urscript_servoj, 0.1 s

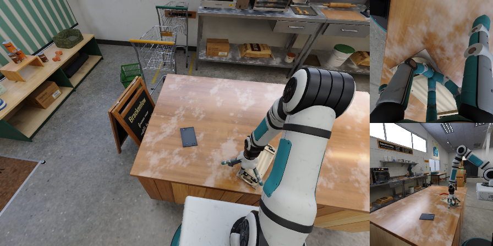R joints 8 41 128 -17 14 35, 424 -73 28, -5 -7 -100, 90 -45 -1, 1, tips 0 -7 133, 108 -35 134, 6 6 133, -5 9 133, -109 -35 133. Torso joints 720. Base. Camera 17 198 900, 61 9 -78, 15 -99 0
servoj([0.1476, 0.7151, 2.2272, -0.2999, 0.2478, 0.6053])
rq_move(253)
set_thumb([0.000, -0.007, 0.133])
set_index([0.108, -0.035, 0.134])
set_middle([0.006, 0.006, 0.133])
set_ring([-0.005, 0.009, 0.133])
set_little([-0.109, -0.035, 0.133])
set_torso([0.720])
set_base([0.000, 0.000, 0.0000])

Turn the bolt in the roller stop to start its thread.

servoj([0.1483, 0.7174, 2.2251, -0.3028, 0.2496, 1.0627])
rq_move(255)
set_thumb([0.000, -0.006, 0.132])
set_index([0.110, -0.036, 0.132])
set_middle([0.004, 0.005, 0.132])
set_ring([-0.005, 0.006, 0.132])
set_little([-0.110, -0.036, 0.132])
set_base([0.000, 0.000, -0.0001])
